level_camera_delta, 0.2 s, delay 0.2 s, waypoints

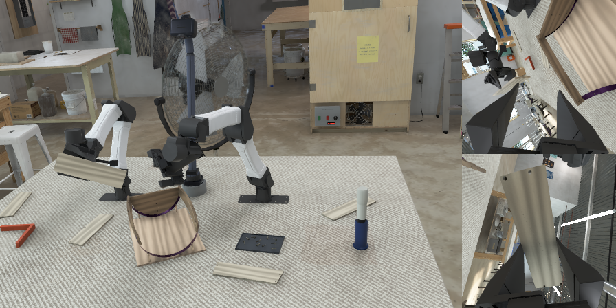R -510 571 1374, 36 -10 -93, 40 -88 25, 61. L -279 602 1357, -80 53 27, 33 77 -54, 72. Camera 852, -3 37 93, 100 8 0

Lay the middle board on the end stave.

R570480550487467488496 L460450560506524527497
